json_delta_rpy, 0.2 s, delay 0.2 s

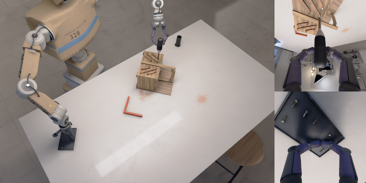R 332 -518 761, -6 2 -100, -96 26 7, 0, tips 0 -7 129, 0 7 131. L 578 188 1100, 40 -46 -79, 74 67 -1, 28, tips 0 22 145, 0 -22 146. Base. Camera 996 -780 2135, -28 47 -84, 85 52 0

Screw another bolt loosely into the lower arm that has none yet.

{"right": {"position": {"x": -0.1, "y": 0.0, "z": 2.3}, "thumb": {"thumb_x": 0.0, "thumb_y": 1.4, "thumb_z": -0.2}, "index": {"index_x": 0.0, "index_y": -1.4, "index_z": 0.1}}, "left": {"grip": 0.10}}
